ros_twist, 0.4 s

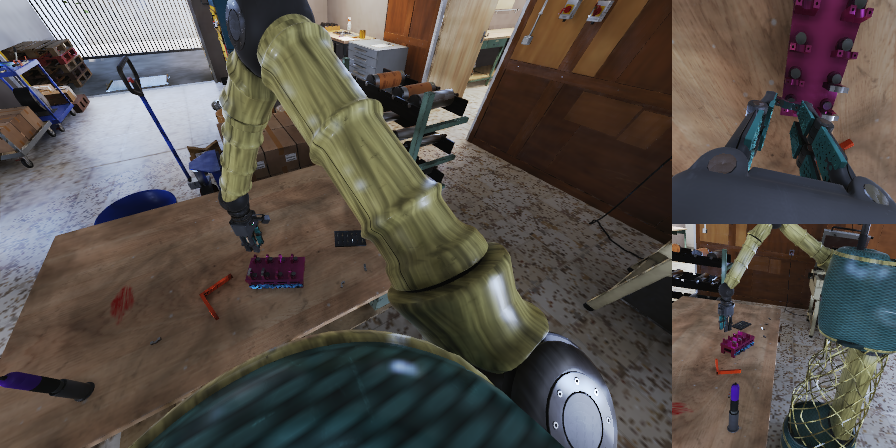R 736 1 926, 0 -1 -100, -82 58 0, 30. Base. Head -27 47. Camera 122 -36 1605, 61 -31 -73, -45 -89 0

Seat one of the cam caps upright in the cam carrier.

twist: {linear: {x: 0.007, y: 0.069, z: -0.023}, angular: {x: 0.01, y: 0.02, z: 0.32}}
gripper: {position: 0.027}
cmd_vel: {linear: {x: 0.000, y: 0.000}, angular: {z: 0.000}}
head: {pan: 0.00, tilt: 0.00}
